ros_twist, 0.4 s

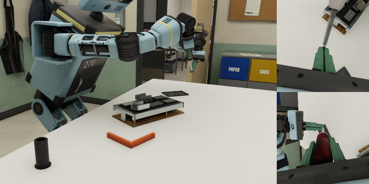R 580 166 285, 0 67 -74, 34 -70 -63, 34. L 580 276 180, 0 -63 -78, -100 1 0, 2. Base. Camera 851 -1163 422, -37 89 -25, 92 39 2

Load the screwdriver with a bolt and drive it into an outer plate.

right_twist: {linear: {x: 0.000, y: 0.000, z: 0.000}, angular: {x: 0.00, y: 0.00, z: 0.00}}
right_gripper: {position: 0.000}
left_twist: {linear: {x: 0.000, y: -0.011, z: 0.010}, angular: {x: 0.00, y: 0.00, z: 0.00}}
left_gripper: {position: 0.000}
cmd_vel: {linear: {x: 0.000, y: 0.000}, angular: {z: 0.000}}
